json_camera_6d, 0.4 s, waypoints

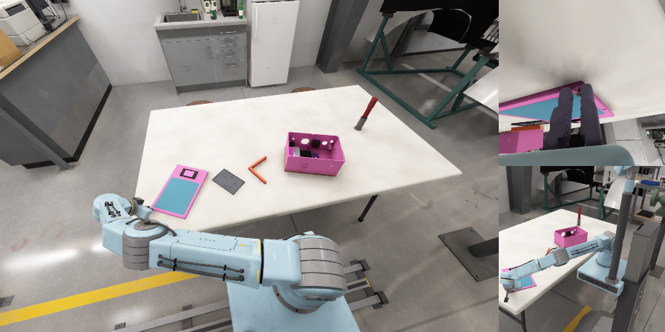R -467 194 848, 21 23 95, -89 -36 29, 11. Base. Camera 1563, 0 -63 -78
{"arm": {"position": [-0.467, 0.194, 0.848], "rotation": [-0.404, 0.906, -0.129, -0.890, -0.356, 0.285], "gripper": 0.011}, "base": [0.000, 0.000, 0.000]}

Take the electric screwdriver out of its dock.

{"arm": {"position": [-0.471, 0.177, 0.819], "rotation": [-0.404, 0.906, -0.130, -0.890, -0.356, 0.286], "gripper": 0.011}, "base": [0.000, 0.000, 0.000]}
